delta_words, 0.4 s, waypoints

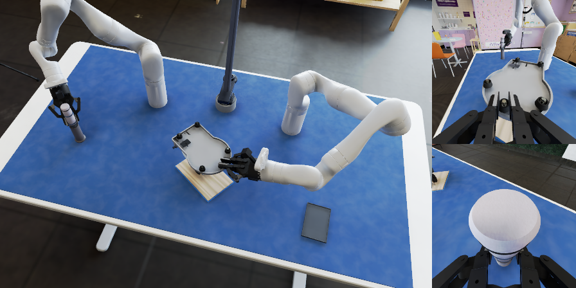R -598 1175 975, 33 64 -69, -90 0 -44, 35. L 55 1086 701, -87 31 38, 40 0 91, 16. Camera 1309, 1 81 59, 100 -2 0

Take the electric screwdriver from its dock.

R right 2 up 25 close 35 L right 16 up 23 away 1 tipnear 1 tipright 2 open 23
